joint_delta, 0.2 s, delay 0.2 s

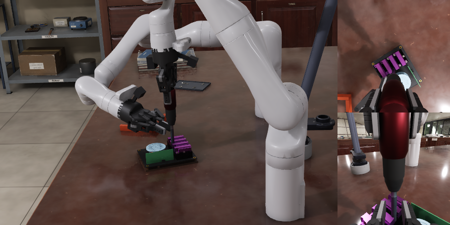R joints -5 88 -56 59 -4 93 119, 402 -10 853, -84 48 -24, 50 87 0, 24. L joints 18 32 -42 92 21 67 -54, 369 9 968, -4 1 -100, 18 98 0, 37. Camera 175 1571 1524, 12 -92 -36, -99 -10 -7

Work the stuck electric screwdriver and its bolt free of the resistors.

L499501499499499501501490
